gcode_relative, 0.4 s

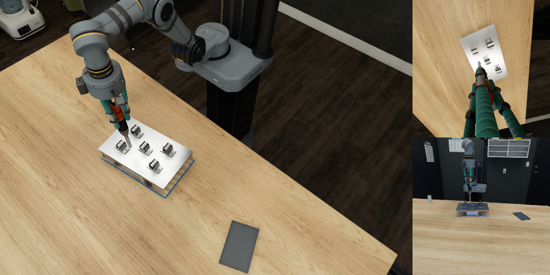R 588 83 284, 0 2 -100, -87 -50 -1, 33. Base. Camera 866 693 1080, -42 -38 -83, -67 74 0

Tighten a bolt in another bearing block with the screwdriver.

G91 G1 X-9.8 Y56.9 Z-2.5 A0.0 B0.0 C0.0 S0.0
